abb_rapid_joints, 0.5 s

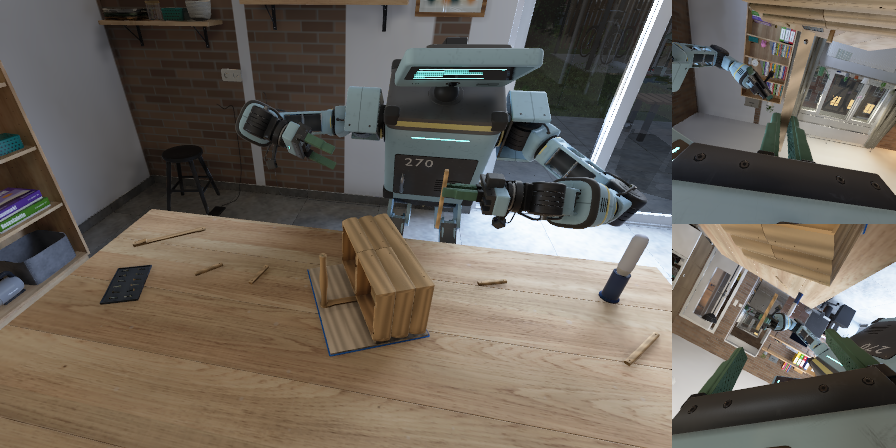R joints 58 84 -10 114 -29 66 -104, 417 -285 1105, 13 94 -33, -73 -13 -67, 110. L joints 96 41 -61 106 141 -35 120, 501 8 1083, 0 -100 0, 100 0 0, 12. Torso joints 367. Base. Camera 1274 -88 1468, -82 -18 -54, -21 98 0
T_ROB_R: MoveAbsJ [57.6,84.3,-10.3,114.2,-28.7,66.0,-103.9], vmax, fine, tool0;
T_ROB_R: g_MoveTo 110.0;
T_ROB_L: MoveAbsJ [95.7,41.4,-60.6,106.5,140.8,-35.4,119.7], vmax, fine, tool0;
T_ROB_L: g_MoveTo 11.6;
Set_torso [366.9];
Set_base [0.0,0.0,0.0];

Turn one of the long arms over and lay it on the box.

T_ROB_R: MoveAbsJ [83.6,72.6,-42.8,111.2,-21.0,53.8,-96.1], vmax, fine, tool0;
T_ROB_L: MoveAbsJ [97.4,41.5,-60.2,107.0,140.1,-35.3,121.8], vmax, fine, tool0;
T_ROB_L: g_MoveTo 8.6;
Set_torso [354.6];
